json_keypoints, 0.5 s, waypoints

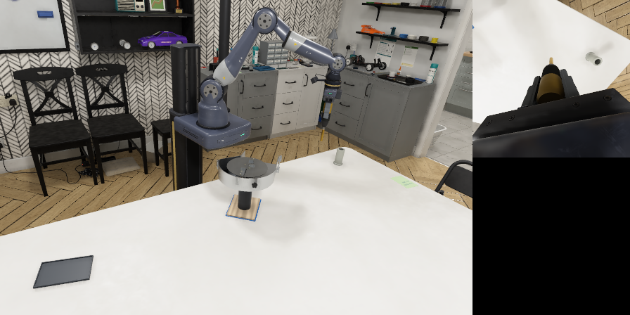R 468 316 316, 0 -1 -100, -47 88 -1, 36. Base. Camera 1176 -892 776, -64 61 -46, 67 74 5
{"arm": {"points": [468.1, 317.2, 436.0, 481.3, 291.6, 316.2, 455.1, 340.9, 315.8]}, "base": [0.0, 0.0, 0.000]}

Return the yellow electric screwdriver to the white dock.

{"arm": {"points": [468.7, 493.1, 383.8, 473.6, 483.9, 263.8, 464.2, 501.6, 263.8]}, "base": [0.0, 0.1, 0.000]}
